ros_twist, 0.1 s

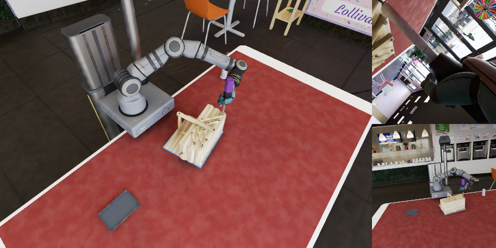R 427 188 268, -35 -93 -9, 94 -34 -7, 0, tips 31 55 86, 16 29 61, 5 28 60. Base. Camera 761 -390 946, -40 46 -79, 74 67 1

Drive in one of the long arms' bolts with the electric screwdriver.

twist: {linear: {x: 0.001, y: 0.005, z: 0.009}, angular: {x: 0.00, y: 0.00, z: 0.00}}
gripper: {position: 0.000}
thumb: {thumb_x: 0.000, thumb_y: 0.000, thumb_z: 0.000}
index: {index_x: 0.000, index_y: 0.000, index_z: 0.000}
middle: {middle_x: 0.000, middle_y: 0.000, middle_z: 0.000}
cmd_vel: {linear: {x: 0.000, y: 0.000}, angular: {z: 0.00}}
